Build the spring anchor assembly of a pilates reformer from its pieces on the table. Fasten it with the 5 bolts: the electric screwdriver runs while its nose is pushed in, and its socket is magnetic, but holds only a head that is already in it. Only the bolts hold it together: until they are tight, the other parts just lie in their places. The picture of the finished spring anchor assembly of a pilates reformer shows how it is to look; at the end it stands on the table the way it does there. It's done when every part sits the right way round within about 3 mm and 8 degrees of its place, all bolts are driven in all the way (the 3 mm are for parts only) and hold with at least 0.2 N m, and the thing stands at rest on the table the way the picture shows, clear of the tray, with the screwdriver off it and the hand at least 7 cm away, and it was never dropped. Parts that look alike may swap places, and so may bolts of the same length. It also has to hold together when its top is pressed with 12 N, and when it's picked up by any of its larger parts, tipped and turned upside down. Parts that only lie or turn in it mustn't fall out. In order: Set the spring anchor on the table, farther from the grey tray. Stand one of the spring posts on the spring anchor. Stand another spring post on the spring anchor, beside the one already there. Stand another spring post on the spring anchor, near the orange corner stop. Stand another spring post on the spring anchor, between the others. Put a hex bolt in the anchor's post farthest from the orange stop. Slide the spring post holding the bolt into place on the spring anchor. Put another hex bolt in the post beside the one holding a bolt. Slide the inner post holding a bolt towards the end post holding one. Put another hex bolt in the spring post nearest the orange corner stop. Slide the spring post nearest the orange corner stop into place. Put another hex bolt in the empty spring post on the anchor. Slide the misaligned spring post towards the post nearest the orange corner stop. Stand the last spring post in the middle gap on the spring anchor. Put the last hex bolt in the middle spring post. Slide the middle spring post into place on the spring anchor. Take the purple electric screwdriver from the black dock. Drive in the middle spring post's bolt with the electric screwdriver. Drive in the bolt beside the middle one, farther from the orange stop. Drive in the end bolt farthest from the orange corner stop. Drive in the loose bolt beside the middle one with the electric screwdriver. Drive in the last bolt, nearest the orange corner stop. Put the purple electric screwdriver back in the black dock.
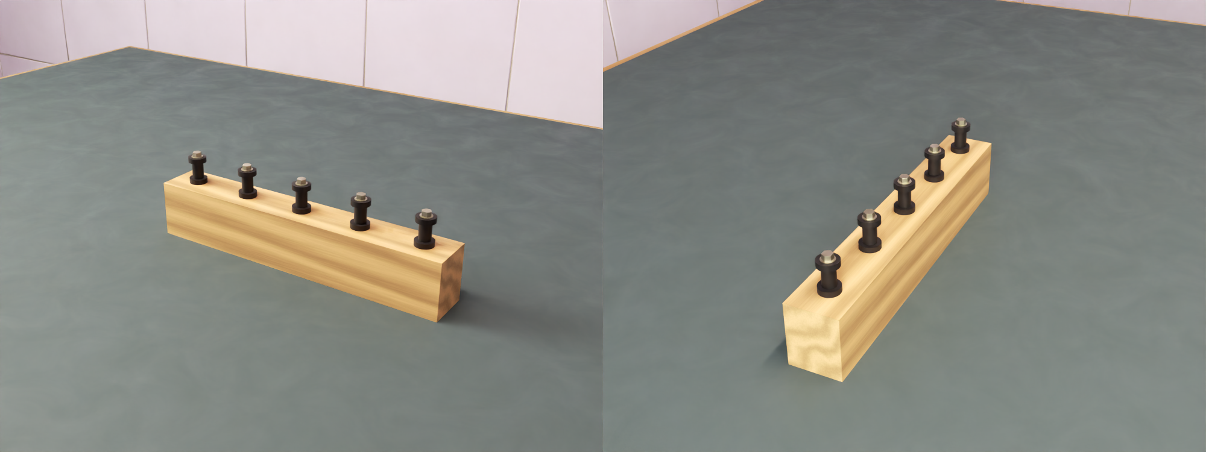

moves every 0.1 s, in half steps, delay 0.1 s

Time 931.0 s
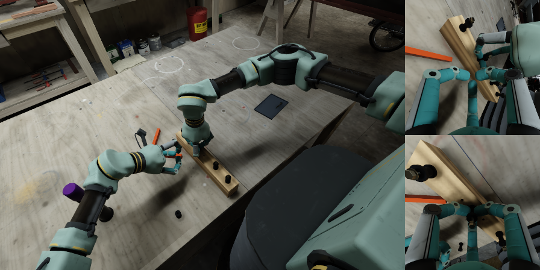C552 R487650351500600499584500445008t500487632i510506632m491505633e554580371 L471643340561559554544419539012t500514633i512493632m488493632e436600238

R494496506
R492496510
R490496514
R489498516
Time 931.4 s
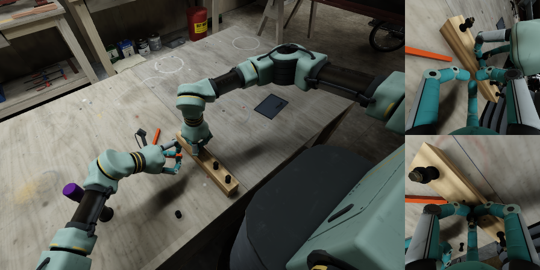C552 R486650352500600499584500445008t500487632i510506632m491505633e553580370 L471643340561559554544419539012t500514633i512493632m488493632e436600238

R489498516
R489498516
R492498512
R494496510
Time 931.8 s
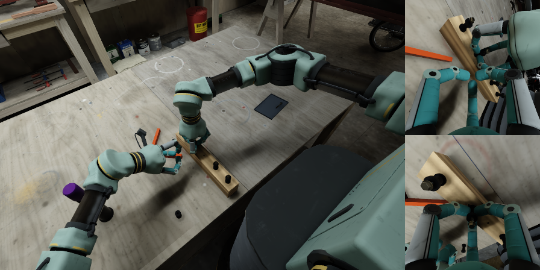C552 R484650355500600499584500445008t500487632i510506632m491505633e552580369 L471643340561559554544419539012t500514633i512493632m488493632e436600238

hold
hold
hold
Ri498498499
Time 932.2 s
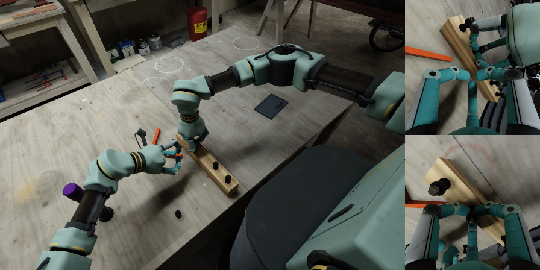C552 R483650356500600499584500445008t500487632i510506632m491505633e552580369 L471643340561559554544419539012t500514633i512493632m488493632e436600238

hold
hold
Ri497498498
hold
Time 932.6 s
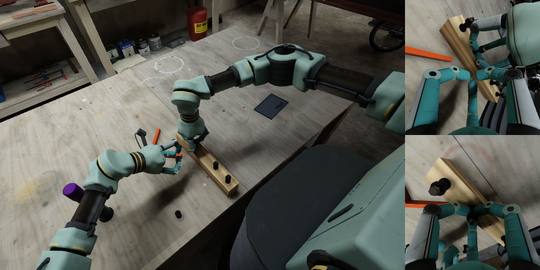C552 R483650356500600499584500445008t500487632i511506632m491505633e552580369 L471643340561559554544419539012t500514633i512493632m488493632e436600238

hold
hold
hold
hold
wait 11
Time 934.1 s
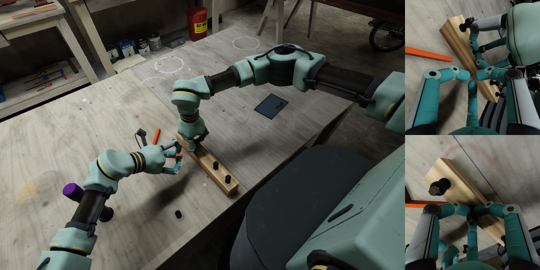C552 R483650356500600499584500445008t500487632i511506632m491505633e552580369 L471643340561559554544419539012t500514633i512493632m488493632e436600238

hold
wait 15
R504498502
hold
hold
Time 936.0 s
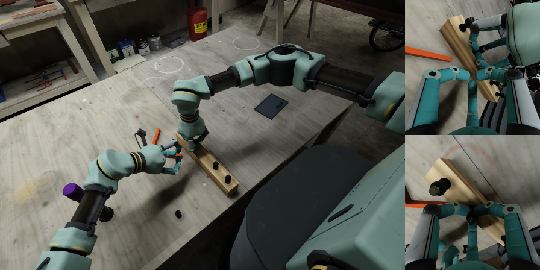C552 R483650356500600499584500445008t500487632i511506632m491505633e552580369 L471643340561559554544419539012t500514633i512493632m488493632e436600238

hold
hold
hold
hold
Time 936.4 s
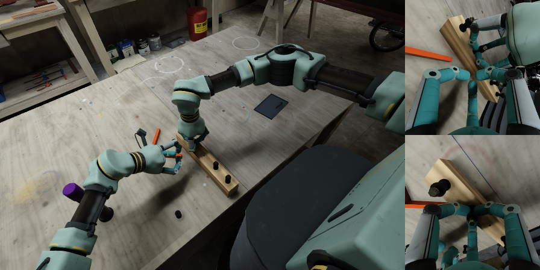C552 R483650356500600499584500445008t500487632i511506632m491505633e552580369 L471643340561559554544419539012t500514633i512493632m488493632e436600238

hold
Ri497499498m504498497
hold
Rm504498498
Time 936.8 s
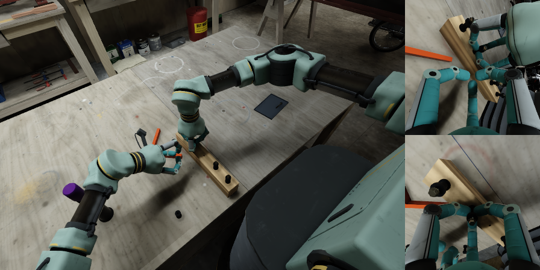C552 R483650356500600499584500445006t500488632i510505632m492505632e552580369 L471643340561559554544419539012t500514633i512493632m488493632e436600238

hold
hold
hold
hold
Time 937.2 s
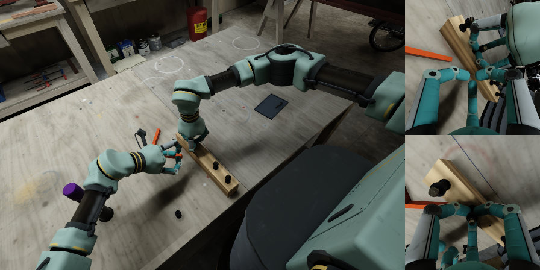C552 R483650356500600499584500445006t500488632i510505632m492504632e552580369 L471643340561559554544419539012t500514633i512493632m488493632e436600238

hold
hold
Rt500502499
hold
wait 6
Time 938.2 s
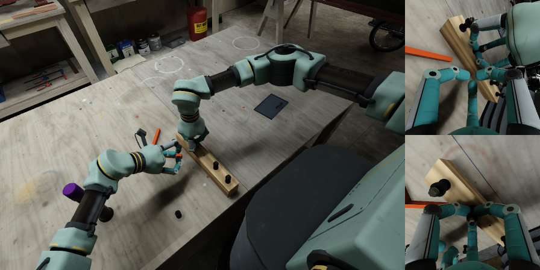C552 R483650356500600499584500445006t500488632i510505632m492504632e552580369 L471643340561559554544419539012t500514633i512493632m488493632e436600238

hold
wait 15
Ri497498498
hold
hold
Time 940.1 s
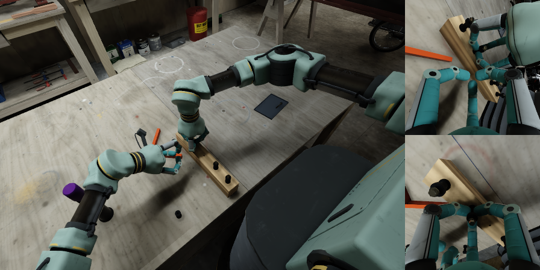C552 R483650356500600499584500445006t500488632i510505632m492504632e552580369 L471643340561559554544419539012t500514633i512493632m488493632e436600238

R502496500m504499497
R502498500
hold
R502498500
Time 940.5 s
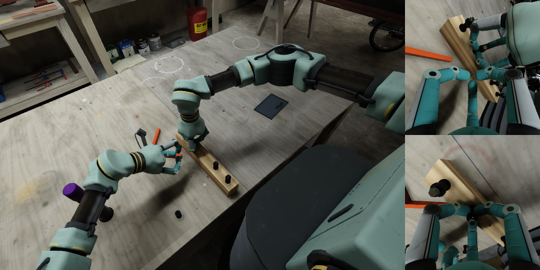C552 R483650356500600499584500445006t500488632i510505632m492505632e552580369 L471643340561559554544419539012t500514633i512493632m488493632e436600238

R502498500
Ri496499498
hold
hold
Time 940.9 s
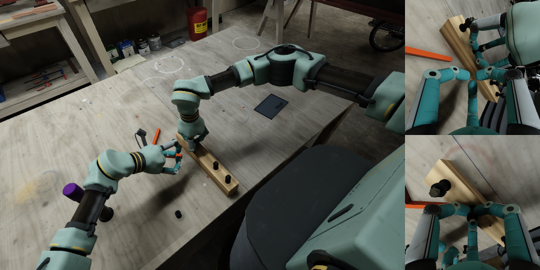C552 R483651356500600499584500445006t500488632i510505632m492505632e552580369 L471643340561559554544419539012t500514633i512493632m488493632e436600238

hold
hold
Rm503498498
hold
hold
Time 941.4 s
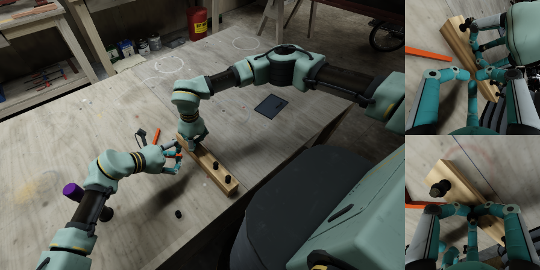C552 R483651356500600499584500445006t500488632i510505632m492505632e551580369 L471643340561559554544419539012t500514633i512493632m488493632e436600238

hold
hold
hold
hold
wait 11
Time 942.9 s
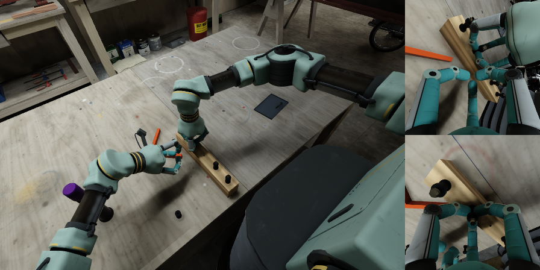C552 R483651356500600499584500445006t500488632i510505632m492505632e552580369 L471643340561559554544419539012t500514633i512493632m488493632e436600238

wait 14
Rt500501500i498499499m502499499
Rt500499500i499500500m501500500
Rt500498500i501501500m499501500
Rt500497500i503502500m497502500
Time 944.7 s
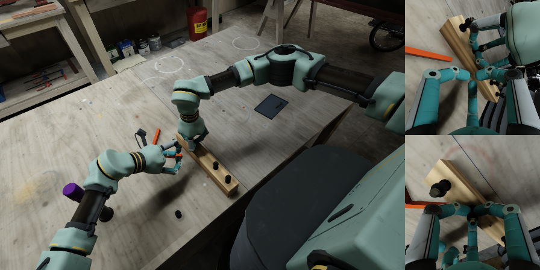C552 R483651356500600499584500445006t500488632i510505632m492505632e551580369 L471643340561559554544419539012t500514633i512493632m488493632e436600238

Rt500496500i504502500m496502500
Rt500493500i507504500m491505500
hold
hold
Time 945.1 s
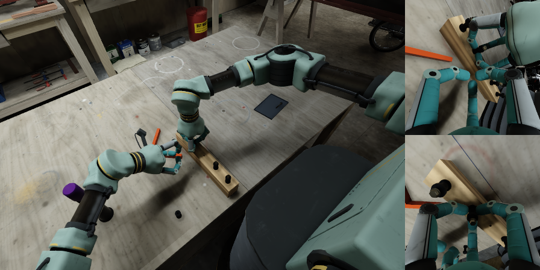C552 R483651356500600499584500445019t500482632i515508632m486508632e551580369 L471643340561559554544419539012t500514633i512493632m488493632e436600238

Rt500498501
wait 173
R504494498 L500494498
R504486498 L498488494500500502500
R502470498 L488474486498502504500
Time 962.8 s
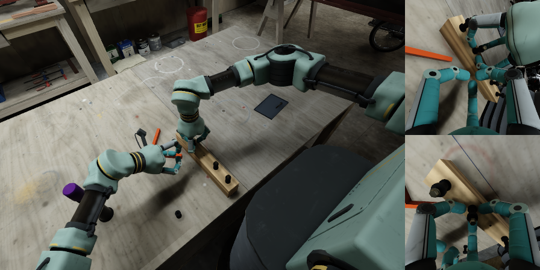C552 R483650356500600499584500445026t500479633i518510632m482510632e552579369 L471643340561559553544419539012t500514633i512493632m488493632e436600238

R502454500e498480502 L479458477496504506500
R504438504 L467444469494506506500
R512430508 L463440463494508506500
R527432517500504500500i501501500m499501500 L463442467494506506500
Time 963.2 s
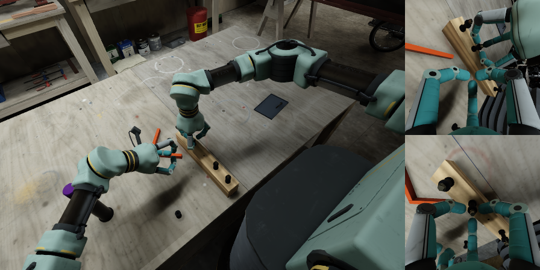C552 R483644356500600499584500445026t500479633i518510632m482510632e552577370 L467638337560561551547421539012t500514633i512493632m488493632e435597236

R549440532500510500500 L469452473494506506500
R576454551500524500500 L479466481
R598468569500538500500
R615480580500552500500
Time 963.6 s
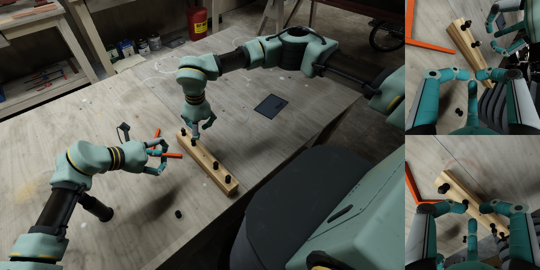C552 R490636361500600500580500440027t500479633i519511632m481511632e558571374 L462631333560564548550423540012t500514633i512493632m488493632e433590234

R625490584500562500500 L502494498
R629494586500568500500
R629498586500572500500
R627498588500574498500e625518532
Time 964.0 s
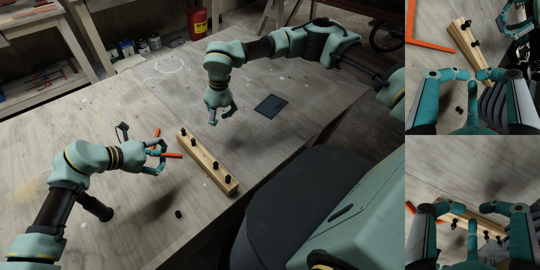C552 R508634374499600500557500418028t500479633i519511632m481511632e576570383 L461631332560565548551424540012t500514633i512493632m488493632e433590234

R625498590500574498500
R627496590500574498500
R629494588500572500500 L504498500
R629496588500572500500
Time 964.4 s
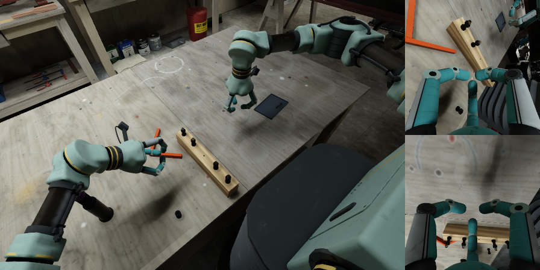C552 R527634388500600500521500402028t500479633i519511632m481511632e596572388 L461630332560565548551424540012t500514633i512493632m488493632e433589234

R627496590500574500500
R623500590500574500500
R619500590500574500500
R617500588500572498500
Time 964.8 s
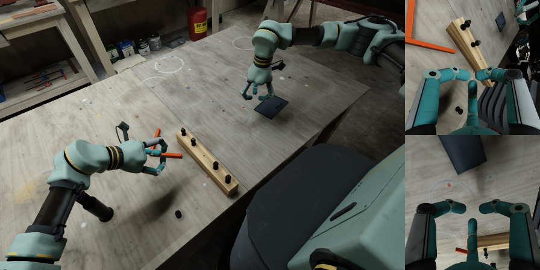C552 R546634401499600500483500401028t500479633i519511632m481511632e614573388 L462630332560565548551424540012t500514633i512493632m488493632e433589234

R619500586500572498500
R617500582502572498500
R615498580502568500500
R600498569502558500500
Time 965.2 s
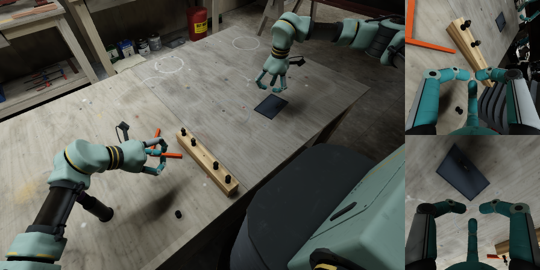C552 R566634416500600500444500417028t500479633i519511632m481511632e630573385 L462630332560565548551424540012t500514633i512493632m488493632e433589234

R580498553500546500500
R553498534500530500500
R529498517
hold
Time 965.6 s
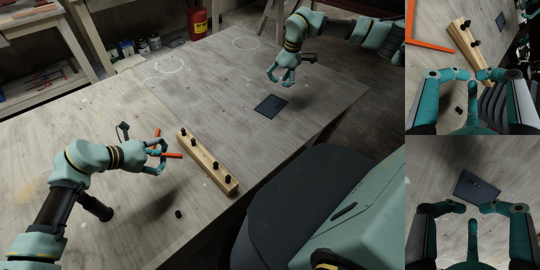C552 R577634423499600500428500431028t500479633i519511632m481511632e636573384 L462630333560565548551424540012t500514633i512493632m488493632e433589234

R506496500
hold
R502496498
hold
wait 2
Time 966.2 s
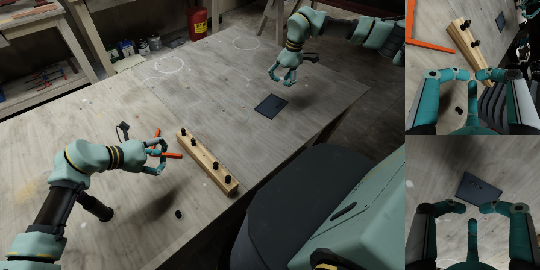C552 R577634423500600500428500431028t500479633i519511632m481511632e636573383 L462630333560565548551424540012t500514633i512493632m488493632e433589234

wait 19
Lt500503502i502499503m498498503
Lt500515510i515491512m485491512
Lt500539517i536479518m464479518
Lt500555513i546473513m454473513
Lt500551504i542476503m458476503
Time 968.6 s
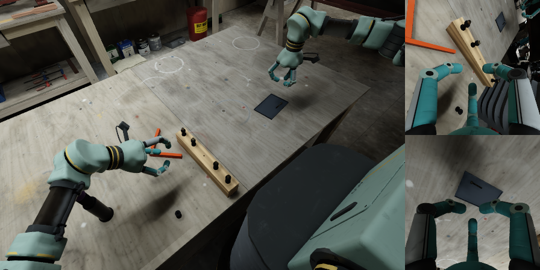C552 R577634423500600500428500431028t500479633i519511632m481511632e636573383 L462630333560565548551424540062t500539647i534480648m466480648e433589234

Lt500529498
Lt500514496i515491496m485491496
Lt500505498
Lt500504499
